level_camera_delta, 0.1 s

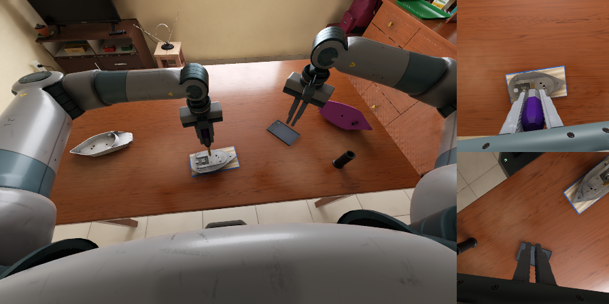R 237 471 408, 0 100 0, -82 0 57, 9. L -85 531 366, 0 100 0, 98 -1 21, 29. Base. Camera 690, 0 86 50, 100 0 0

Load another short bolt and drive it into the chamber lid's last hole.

R500500500500500500501 L501501500500500500490 B500500500
